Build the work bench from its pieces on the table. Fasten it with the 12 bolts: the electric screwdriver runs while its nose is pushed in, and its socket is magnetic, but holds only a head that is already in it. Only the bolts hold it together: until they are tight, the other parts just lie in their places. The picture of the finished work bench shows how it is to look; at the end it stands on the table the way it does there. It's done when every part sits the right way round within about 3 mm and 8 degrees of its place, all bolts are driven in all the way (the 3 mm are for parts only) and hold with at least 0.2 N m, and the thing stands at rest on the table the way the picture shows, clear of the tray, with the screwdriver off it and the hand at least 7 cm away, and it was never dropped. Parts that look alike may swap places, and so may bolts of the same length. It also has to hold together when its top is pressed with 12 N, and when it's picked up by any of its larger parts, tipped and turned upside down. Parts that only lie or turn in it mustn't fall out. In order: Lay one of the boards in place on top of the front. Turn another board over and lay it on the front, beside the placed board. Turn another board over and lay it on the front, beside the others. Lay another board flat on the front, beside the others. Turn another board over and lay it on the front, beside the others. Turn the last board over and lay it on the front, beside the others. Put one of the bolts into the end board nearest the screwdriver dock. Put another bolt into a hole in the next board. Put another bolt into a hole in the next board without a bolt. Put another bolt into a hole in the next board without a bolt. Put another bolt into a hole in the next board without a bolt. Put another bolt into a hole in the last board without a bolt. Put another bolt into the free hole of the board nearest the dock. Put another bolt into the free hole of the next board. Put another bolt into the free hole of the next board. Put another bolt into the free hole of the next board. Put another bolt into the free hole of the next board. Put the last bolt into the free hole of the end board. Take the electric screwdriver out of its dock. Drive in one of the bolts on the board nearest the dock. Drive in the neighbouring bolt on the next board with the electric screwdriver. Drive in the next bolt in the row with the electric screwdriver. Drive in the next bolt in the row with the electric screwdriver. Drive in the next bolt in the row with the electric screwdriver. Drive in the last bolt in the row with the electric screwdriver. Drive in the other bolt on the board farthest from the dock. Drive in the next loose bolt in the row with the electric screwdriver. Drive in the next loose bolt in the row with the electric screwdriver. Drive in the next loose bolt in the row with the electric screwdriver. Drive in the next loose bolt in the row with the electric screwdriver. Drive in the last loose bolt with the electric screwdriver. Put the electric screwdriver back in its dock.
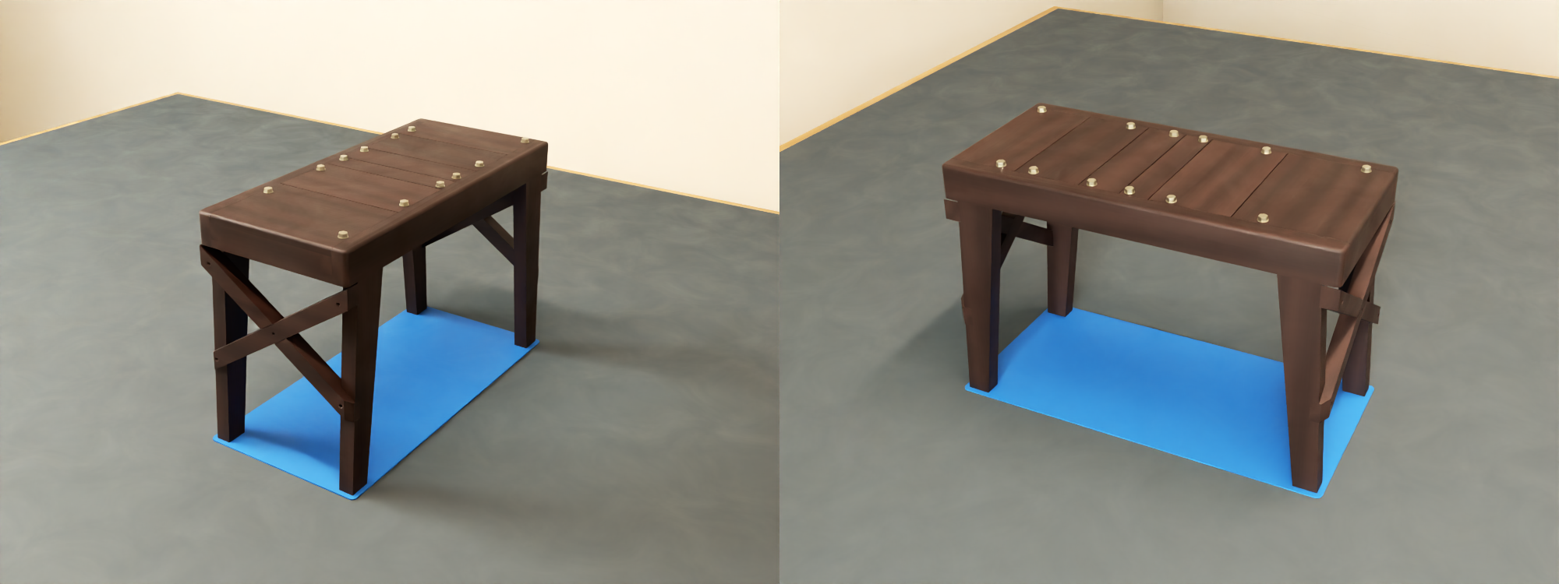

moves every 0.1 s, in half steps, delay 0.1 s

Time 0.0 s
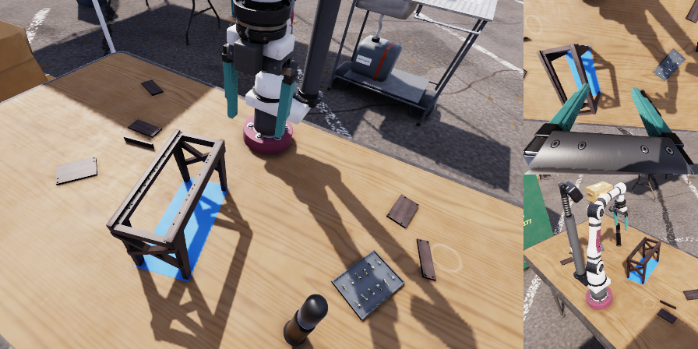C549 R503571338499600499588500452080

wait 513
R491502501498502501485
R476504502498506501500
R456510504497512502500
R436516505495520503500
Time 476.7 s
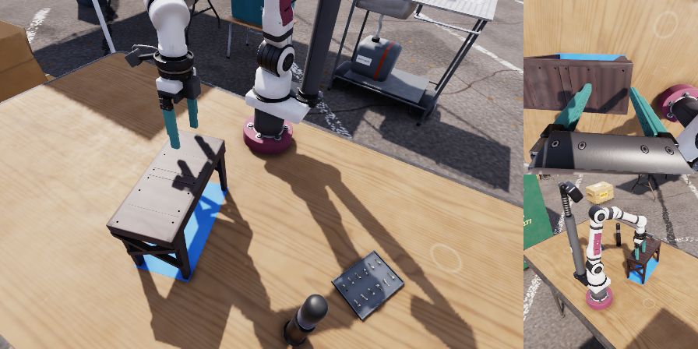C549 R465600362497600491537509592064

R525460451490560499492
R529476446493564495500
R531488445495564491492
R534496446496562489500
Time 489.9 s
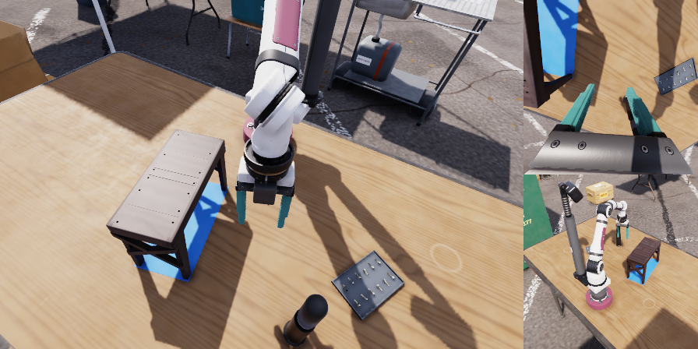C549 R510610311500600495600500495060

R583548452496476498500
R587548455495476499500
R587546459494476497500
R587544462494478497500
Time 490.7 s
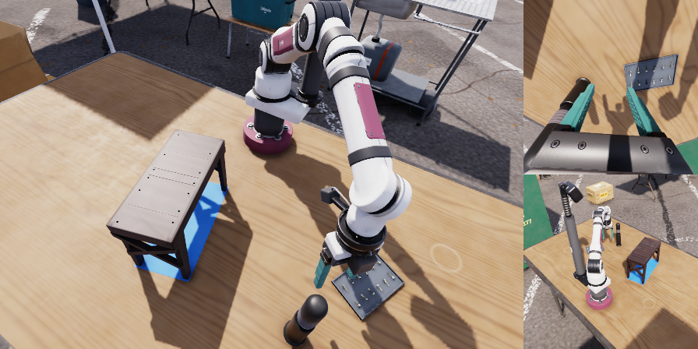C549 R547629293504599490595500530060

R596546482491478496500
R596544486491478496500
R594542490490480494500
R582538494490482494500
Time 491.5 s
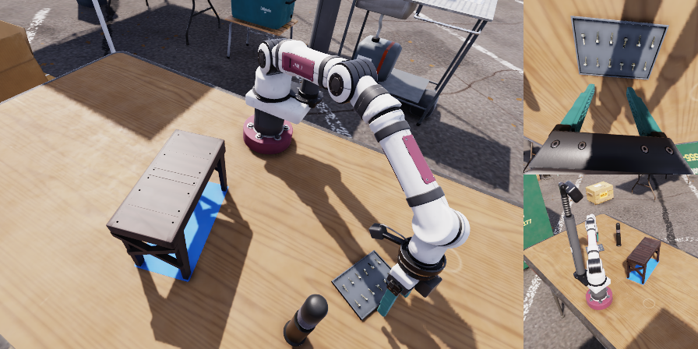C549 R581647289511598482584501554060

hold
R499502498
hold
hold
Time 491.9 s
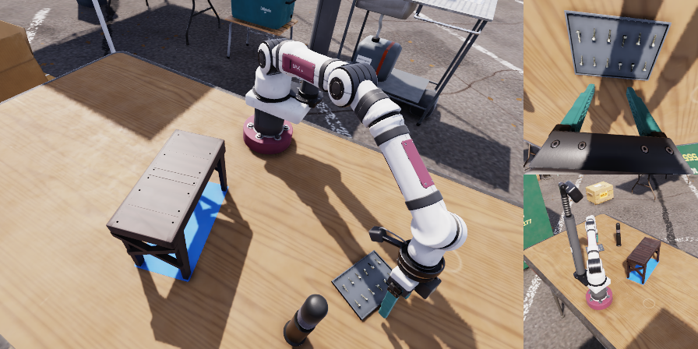C549 R582649289512598482583500555060

hold
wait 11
R500504500
R500508500
R501514502
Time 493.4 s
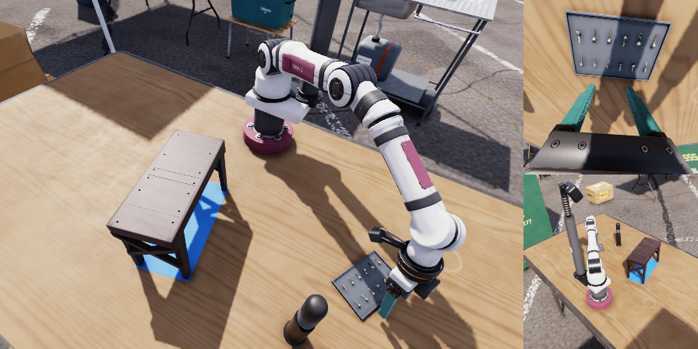C549 R582649289512598482584500555060

R501518502
R500518504
R499514505
R496510509
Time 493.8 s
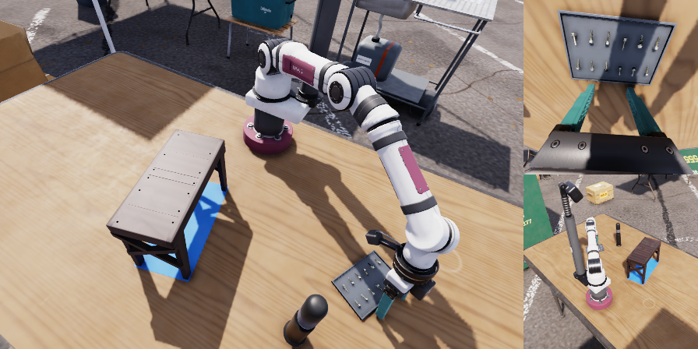C549 R582653289512598482584500555060

R493506511
R488502516
R483502523
R482502529
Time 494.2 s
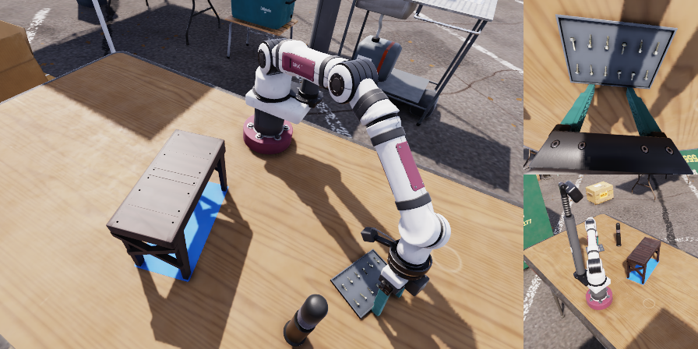C549 R581654292512597481583500555060

R481502532
R480504530
R482504529
R487504521
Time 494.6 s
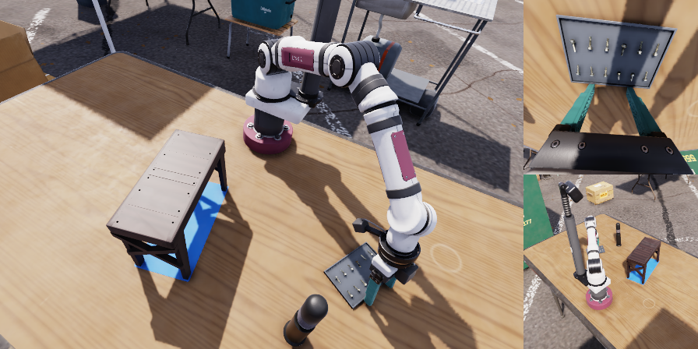C549 R577653297513597480583500555060

R492504514
hold
hold
hold
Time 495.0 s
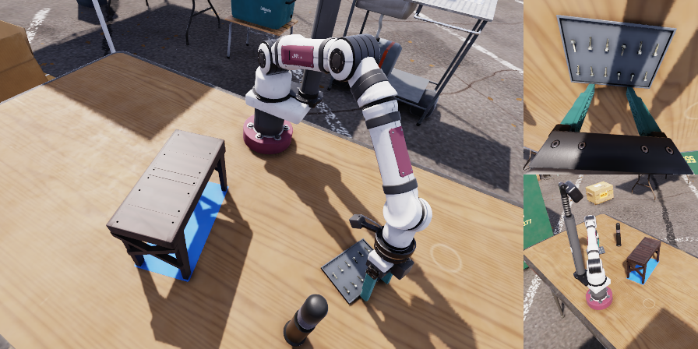C549 R576653298512597481583500555060

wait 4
R497502506
R499498505
R499488503
R502476499
R502472496
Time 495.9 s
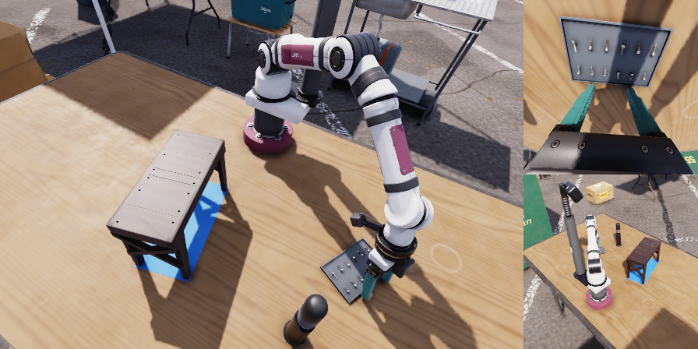C549 R576651299512598481584500555060

R502478496
R502488499
hold
R500500500
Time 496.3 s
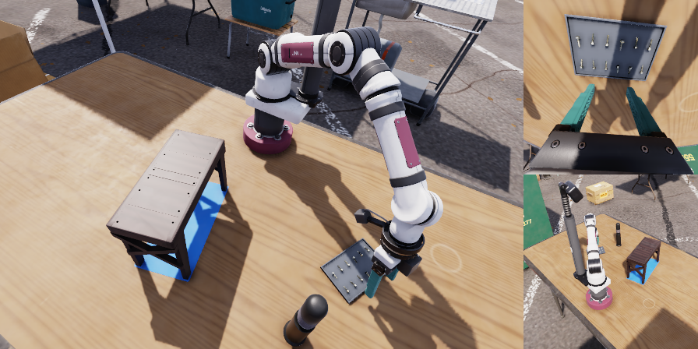C549 R577647298512598482584500555060

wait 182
R499500503500500500492
R497502506501498502500
R495504515502496503500
R491504524504494502492
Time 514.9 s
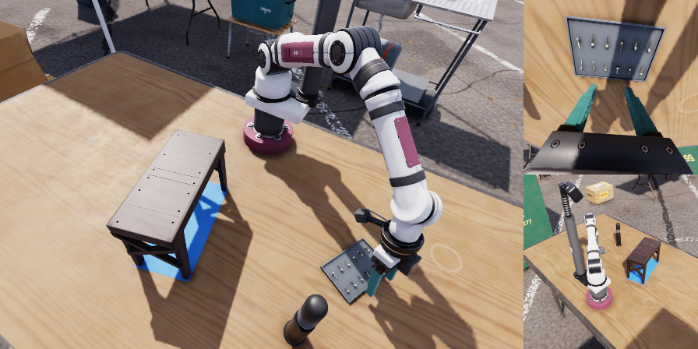C549 R576648299511598482583501556052

R486504529505492504500
R486506531505490504492
R488506528506490503500
R492504518506494503492
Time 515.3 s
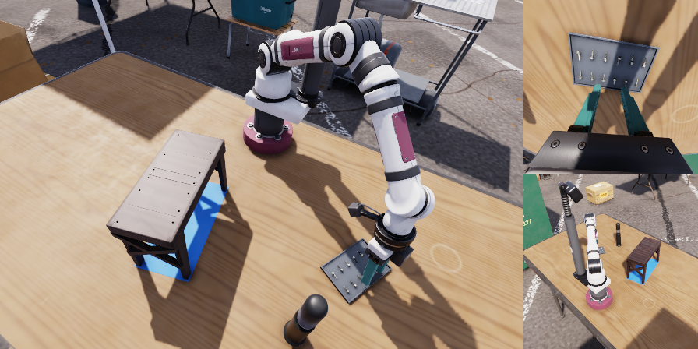C549 R574649306510599486579501561036

R495504512
R499502505501498502492
hold
R500500500500500500492
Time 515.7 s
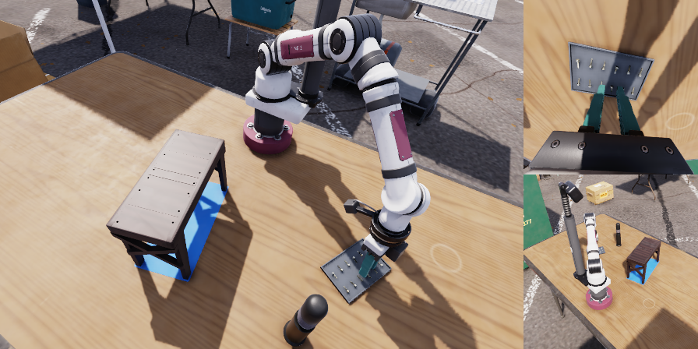C549 R573650308509599488578501563020

hold
hold
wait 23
R500502500
R503506501
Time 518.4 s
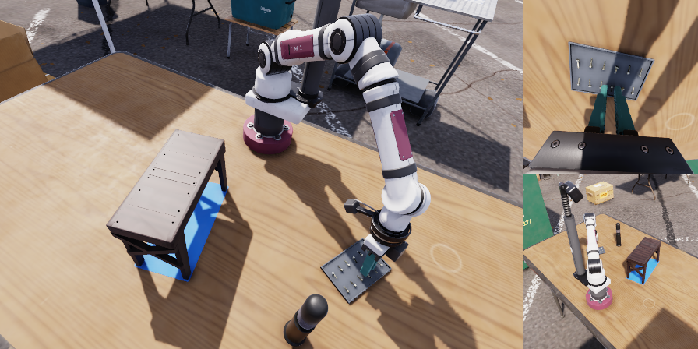C549 R573650308509599488578501563012

R503510501
R503512501
R500512500
R500510500
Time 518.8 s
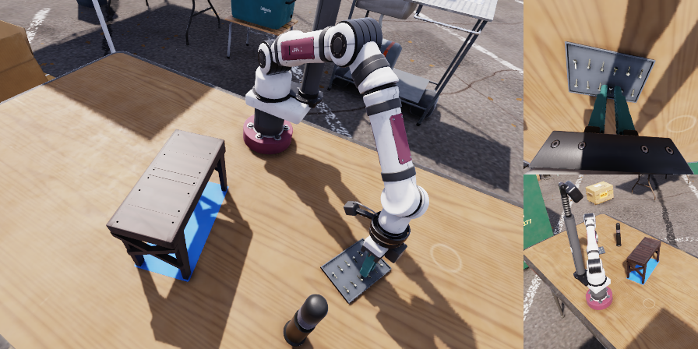C549 R573652308508599488578501563012

R500510500
R500508500
R498506501
R499504503
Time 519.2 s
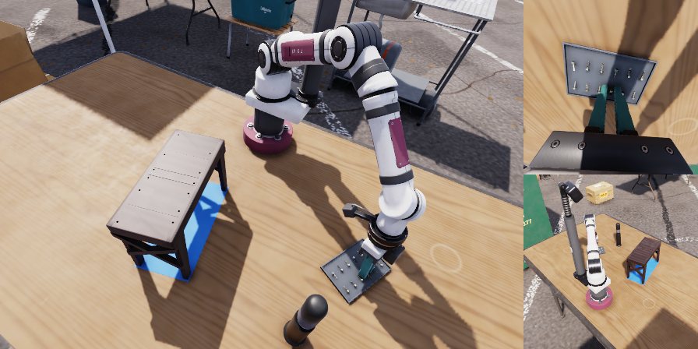C549 R573654308509599488578501563012

R501504502
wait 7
R500504500
hold
R500502500
R500502500500500500495
hold
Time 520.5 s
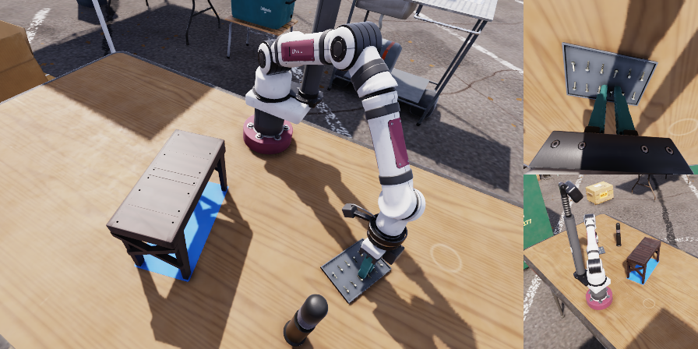C549 R573654308509599488578501563012

hold
R500502500500500500497
hold
hold
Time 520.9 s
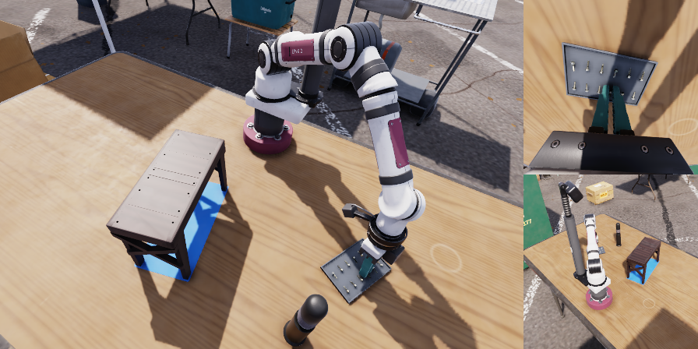C549 R573654308509599488578501563006

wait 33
R500496500
R496488498498498501500
R481476490497494506500
R460464482496488514500
R437454471495480519500
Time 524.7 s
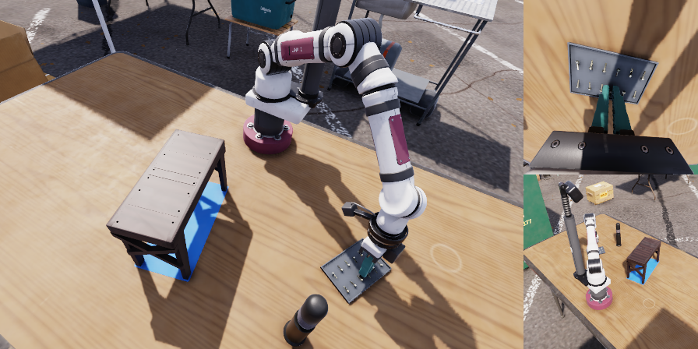C549 R571651307507599487576503565006

R420450465493478525500
R412446463494478529500
R408446465494480529500
R409446469495482528500
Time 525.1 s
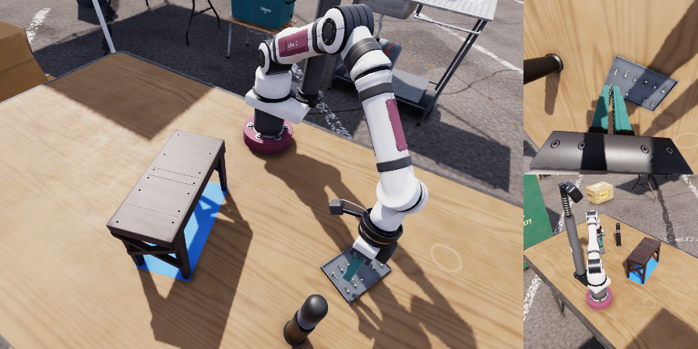C549 R553639299491598482562520576006

R409446474496486530500
R407448479497488532500
R403446480497488532500
R401446483500488532500
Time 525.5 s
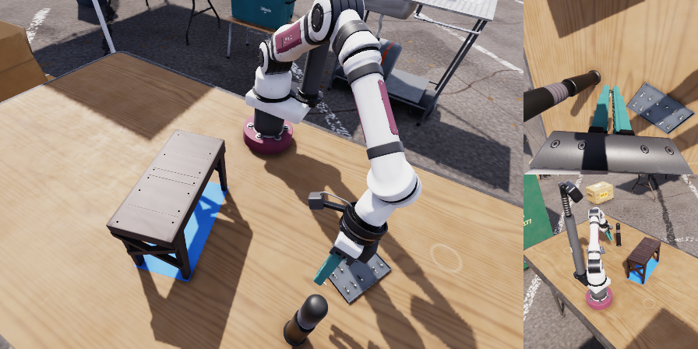C549 R535629295475594478549531581006

R399444489503488533500
R398444494504490535500
R398444499505492536500
R395448502506494535500
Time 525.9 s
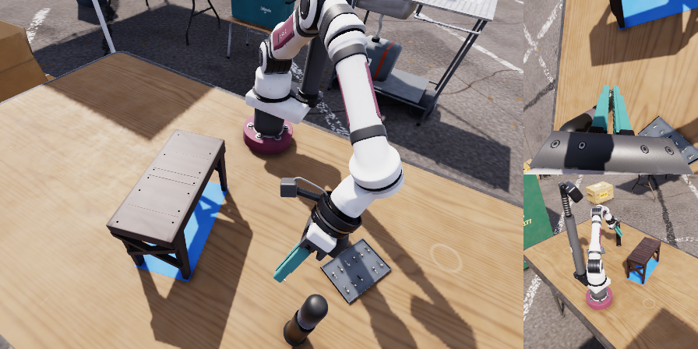C549 R514617292456587476533540586006

R396450507509496536500
R396452511512498537500
R393452518514498536500
R394456524516498537500
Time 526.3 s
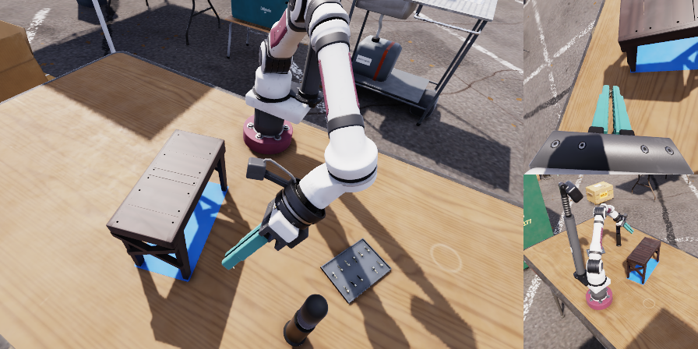C549 R491606293437575480520540589006

R395458526519500537500
R397462529521502536500
R401468532523502535500
R404480537527502535500
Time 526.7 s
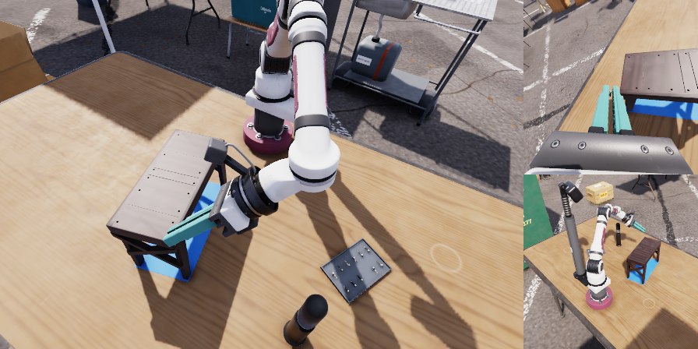C549 R468597299420559489509531594006

R402490542534504536500
R413508541535504533500
R432526534532502528500
R457532522524500518500
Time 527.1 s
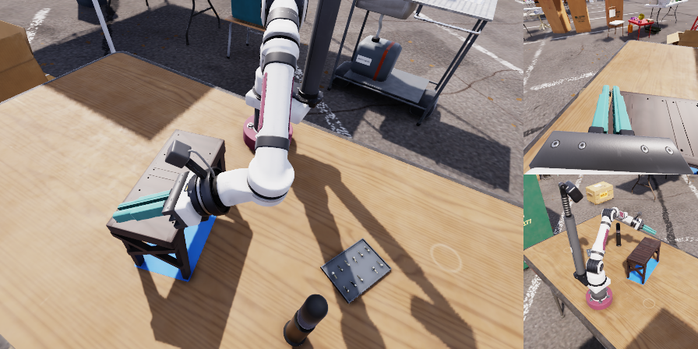C549 R448595307408539501506511599006

R480532514512500509500
R494526506505500504500
R501516502
R502508499
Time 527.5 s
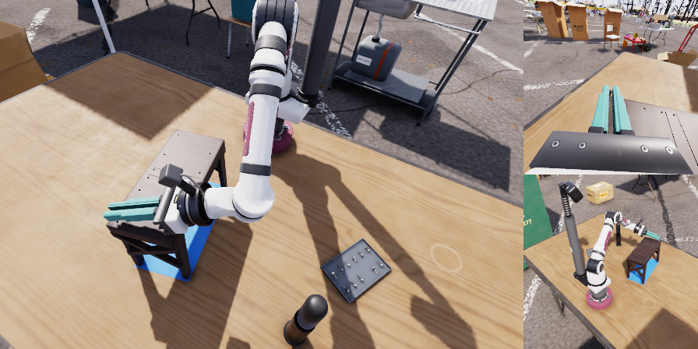C549 R442601311405530505506500600006

hold
R500500500
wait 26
R502500499
R503502498
